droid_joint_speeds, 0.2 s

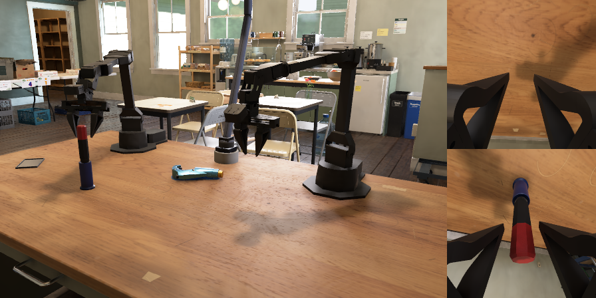R joints 29 13 84 -1 60 3, 500 -230 182, 35 17 -92, -45 89 0, 48. L joints 28 -2 103 0 79 28, 365 308 172, 1 -1 -100, 0 100 -1, 34. Camera 1244 776 450, -81 -52 -26, -54 84 0

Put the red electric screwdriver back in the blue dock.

[0.01, -0.17, -0.06, 0.00, 0.22, 0.00, 0.28, 0.00, 0.00, 0.00, 0.00, 0.00, 0.00, 0.49]
